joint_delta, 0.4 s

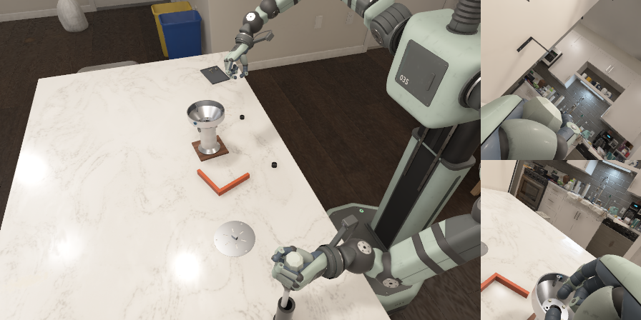R joints 148 63 5 96 0 -29 -55, 522 -341 1027, 2 45 -89, 94 30 17, 6, tips 15 26 90, 15 53 91, 5 37 62, -8 34 55. L joints 82 48 43 76 -67 35 -2, 666 316 1056, 78 -59 21, -57 -81 -14, 0, tips 31 -53 86, 17 -31 65, 5 -27 61, -7 -24 57. Torso joints 769. Base. Camera 805 602 1613, -21 -68 -70, -95 30 -1

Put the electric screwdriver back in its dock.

R500500500500500500500500t500501500i500500500m500500500r500500500 L488497497492489499499500t498490494i501494478m500490486r499489485 B500500500
